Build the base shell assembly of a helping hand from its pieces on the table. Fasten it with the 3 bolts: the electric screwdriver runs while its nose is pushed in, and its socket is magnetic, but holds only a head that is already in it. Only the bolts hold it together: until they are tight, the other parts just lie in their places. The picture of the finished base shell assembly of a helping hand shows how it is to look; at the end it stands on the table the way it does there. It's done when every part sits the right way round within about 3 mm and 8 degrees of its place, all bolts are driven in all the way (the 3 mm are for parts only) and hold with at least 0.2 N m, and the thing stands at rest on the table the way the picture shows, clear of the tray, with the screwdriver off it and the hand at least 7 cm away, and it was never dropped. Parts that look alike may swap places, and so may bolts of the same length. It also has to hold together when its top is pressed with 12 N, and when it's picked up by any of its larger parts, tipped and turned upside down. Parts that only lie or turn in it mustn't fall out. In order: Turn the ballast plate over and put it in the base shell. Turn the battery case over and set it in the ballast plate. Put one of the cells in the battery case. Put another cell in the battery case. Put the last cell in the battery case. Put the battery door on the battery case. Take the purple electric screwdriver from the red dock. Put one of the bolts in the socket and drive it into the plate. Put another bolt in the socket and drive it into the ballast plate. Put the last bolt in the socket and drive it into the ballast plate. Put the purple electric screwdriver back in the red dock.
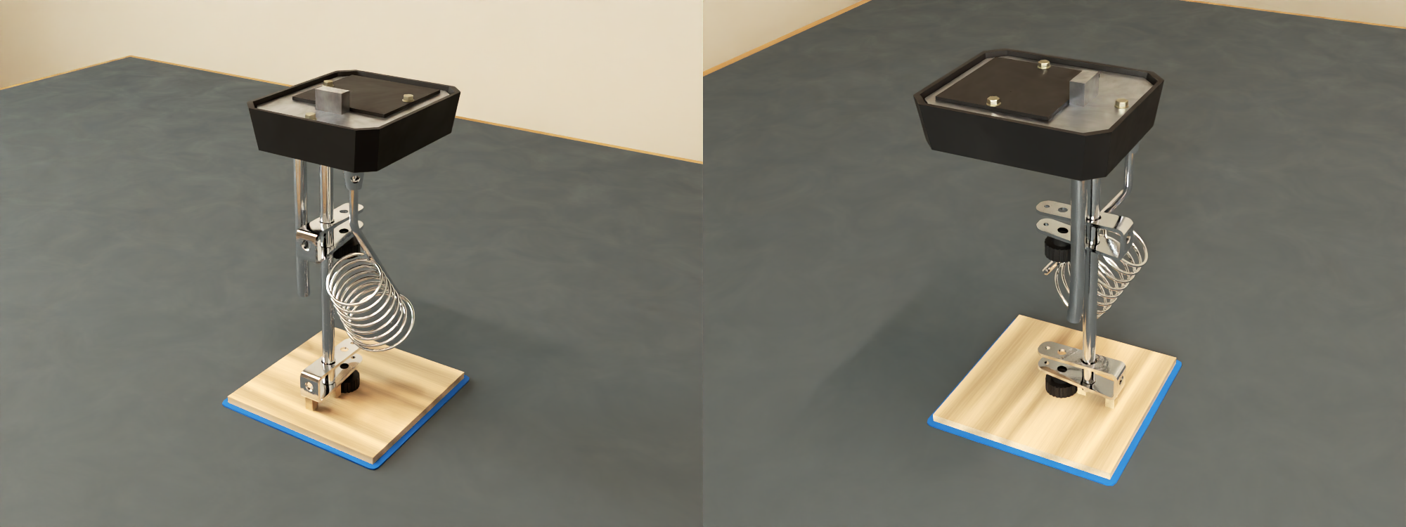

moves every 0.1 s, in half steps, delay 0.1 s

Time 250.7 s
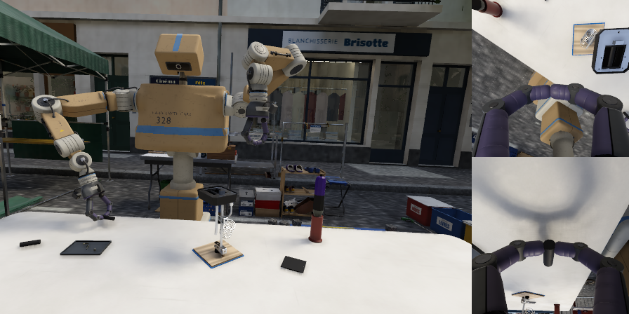C508 R378596465539592491515503599009t500486630i500511630e313494490 L518518450499600499421498439000t500507629i500494629e551438493

R506456482485466508500
R505458478484460510500
R505460478485458512500
R505460478484458510500
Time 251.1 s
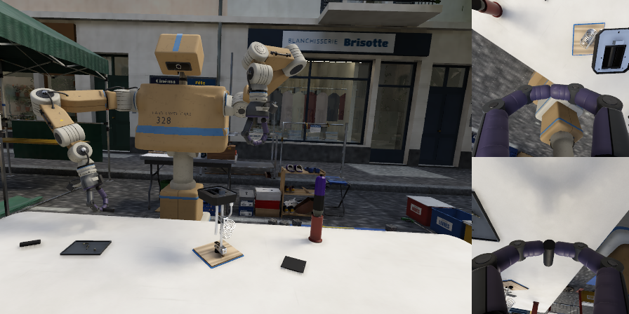C508 R379587461536593491491513599009t500486630i500511630e314487487 L518518450499600499421498439000t500507629i500494629e551438493

R505458478486456510500e523460476
R505460480486458512500
R504460476486458512500
R505460478488458509500
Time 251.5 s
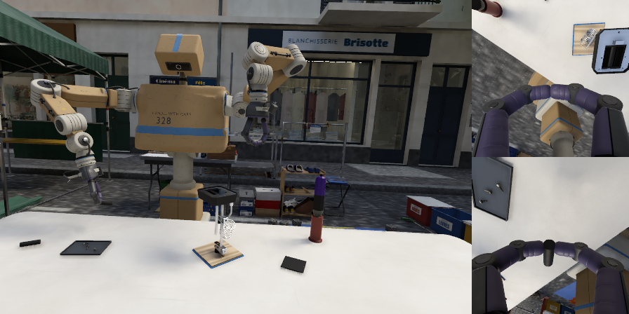C508 R380578455531595491458522588009t500486630i500511630e318479482 L518518450499600499421498439000t500507629i500494629e551438493

R505458478488456509500
R505458478488456511500
R505460478488456511500
R505460478488456511500
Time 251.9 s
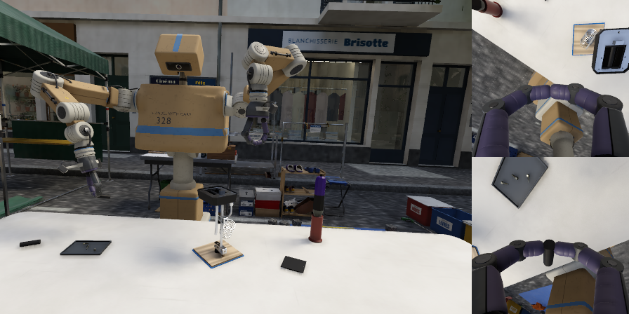C508 R381570450526596492430525567009t500486630i500511630e322471479 L518518450499600499421498439000t500507629i500494629e551438493

R505458478488456511500
R505458478490458511500e530460488
R504458476492456510500
R504458476492454510500
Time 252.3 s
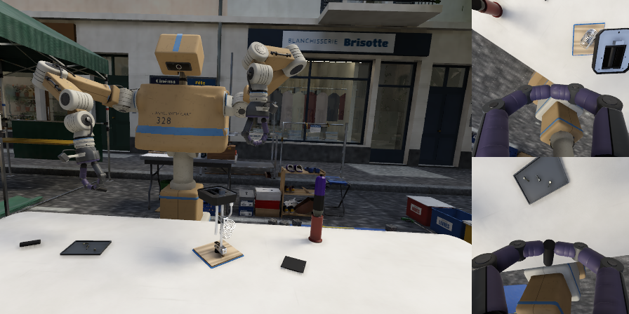C508 R382561445521597491410523538009t500486630i500511630e328463477 L518518450499600499421498439000t500507629i500494629e551438493

R505460478492456510500
R505460478492458510500
R505460480492456510500
R505458478494454510500
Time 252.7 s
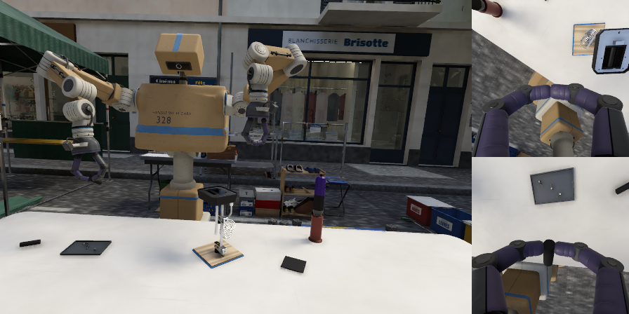C508 R383553440516598492401517504009t500486630i500511630e334456476 L518518450499600499421498439000t500507629i500494629e551438493

R504458476494454510500
R503460479494456510500e530484496
R503460479496456509500
R503462481496460509500
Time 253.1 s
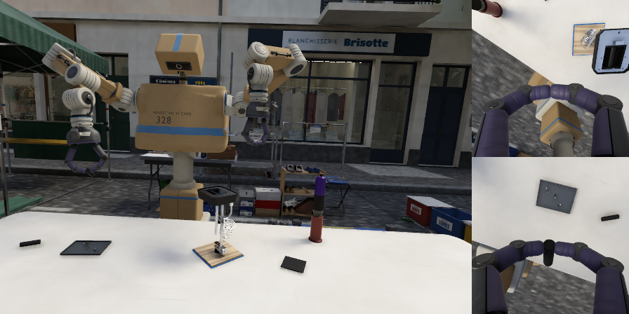C508 R384544435512599492405509470009t500486630i500511630e341450475 L518518450499600499421498439000t500507629i500494629e551438493

R502468485496466509500
R501476489498474507500
R500484494499484504500
R500492498500492502500
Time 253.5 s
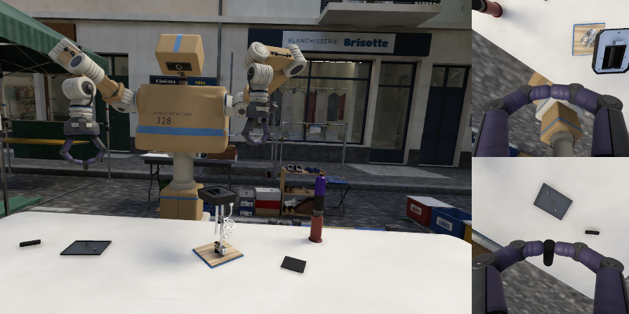C508 R385537430507599493417502445009t500486630i500511630e347445475 L518518450499600499421498439000t500507629i500494629e551438493

hold
hold
hold
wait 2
B500501500
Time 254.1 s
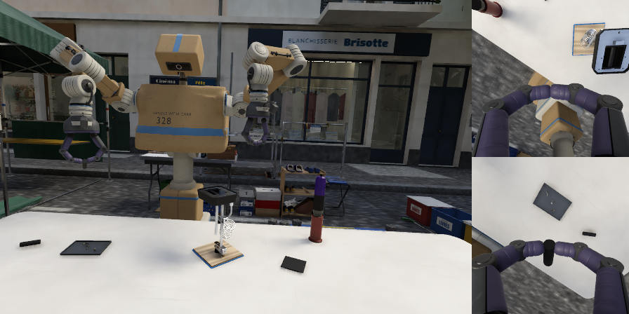C508 R385537430507600493418502443009t500486630i500511630e348445475 L518518450499600499421498439000t500507629i500494629e551438493

B500506500
B500514500
B500523500
B500532500
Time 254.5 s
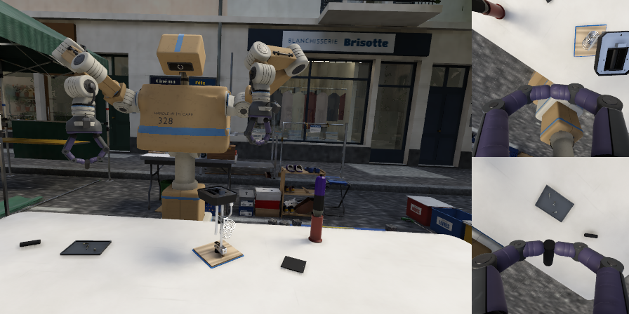C508 R388537430507600493418502443009t500486630i500511630e351445475 L521518450499600499421499439000t500507629i500494629e554438493

B499540500
R503496503 B499547500
B500553500
B500559500
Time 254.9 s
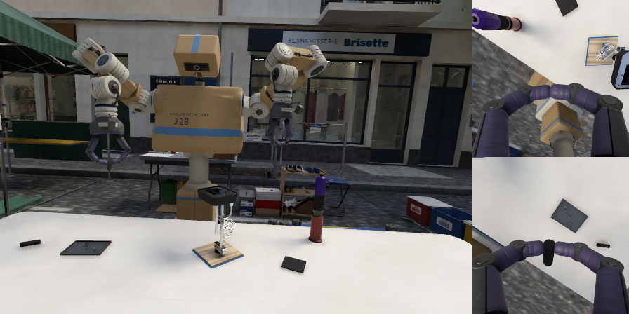C508 R410537430507600493418502443009t500486630i500511630e374445475 L543518450499600499421498439000t500507629i500494629e577438493

B499563499
B499565500
B499569500
B500568500
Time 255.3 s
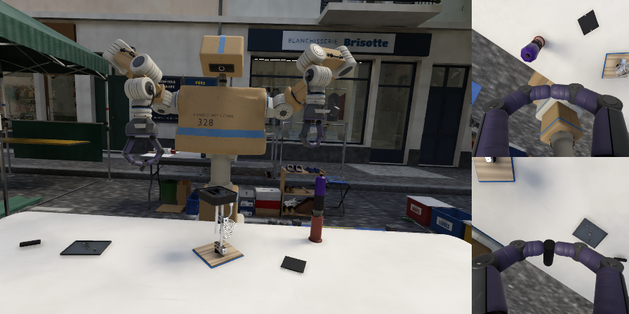C508 R439537429507600493418502443009t500486630i500511630e402445474 L572518449499600499421498439000t500507629i500494629e606438492

B500566500
B499566500
B499563500
B499556500
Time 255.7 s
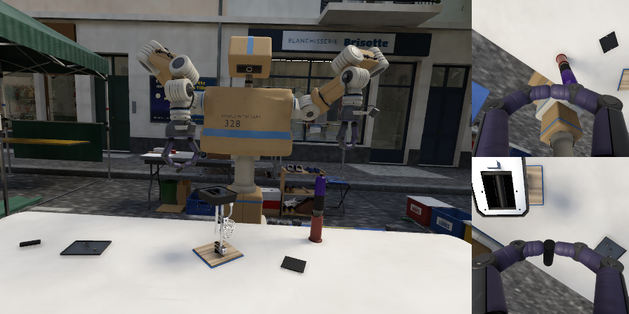C508 R465537428507600493418502443009t500486630i500511630e424445474 L598519448499600499421498439000t500507629i500494629e628438491

B500552500
B500545500
B499537499
B499529499
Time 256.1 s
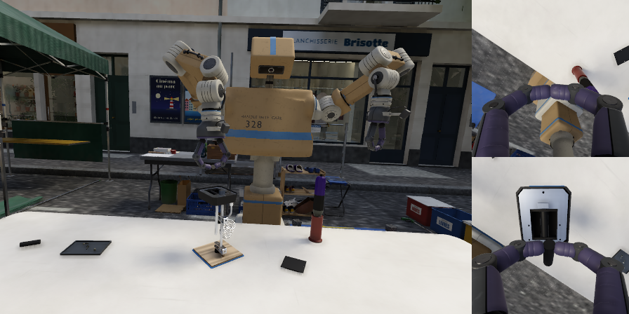C508 R486537428507600493418502443009t500486630i500511630e447445473 L619519447499600499421498439000t500507629i500494629e650438491

B500521500
B500511500
hold
hold
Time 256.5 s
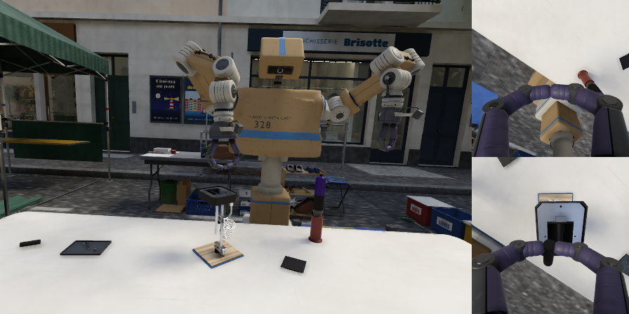C508 R494537428507600493418502443009t500486630i500511630e456445473 L627519447499600499421498439000t500507629i500494629e659438490

Rt500504498
hold
hold
hold
